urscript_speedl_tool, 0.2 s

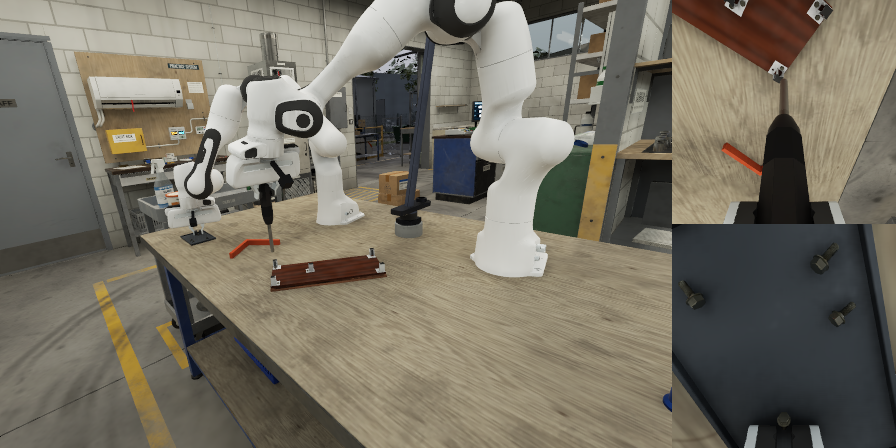R -603 391 1255, 0 100 0, -94 0 -34, 8. L -201 164 840, -18 96 20, -74 0 -67, 28. Camera 1168, -2 30 95, 100 7 0

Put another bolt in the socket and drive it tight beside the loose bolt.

speedl(in_tool([0.000, 0.000, 0.000, 0.00, 0.00, 0.00]), a=5) # right
rq_move(238) # right
speedl(in_tool([0.000, 0.000, 0.000, 0.00, 0.00, 0.00]), a=5) # left
rq_move(255) # left
